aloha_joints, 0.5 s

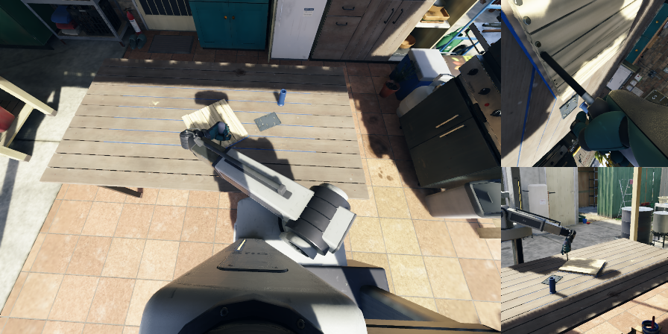R joints -54 70 130 -62 -98 18, 479 280 126, -4 -97 -24, 94 4 -33, 0, tips 35 65 102, 18 32 75, 5 29 74, -8 26 68, -19 27 69. Torso joints 690. Base. Camera 9 174 884, 36 1 -93, 3 -100 0
[-0.940, 1.230, 0.130, -1.080, -1.716, 0.313, 0.00, 0.035, 0.065, 0.102, 0.018, 0.032, 0.075, 0.005, 0.029, 0.074, -0.008, 0.026, 0.068, -0.019, 0.027, 0.069, 0.690, 0.000, 0.000, 0.000]

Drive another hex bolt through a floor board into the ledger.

[-0.988, 1.202, 0.157, -1.194, -1.868, 0.354, 0.00, 0.034, 0.068, 0.101, 0.019, 0.032, 0.073, 0.005, 0.029, 0.075, -0.009, 0.028, 0.055, -0.018, 0.027, 0.052, 0.690, 0.000, 0.000, 0.000]
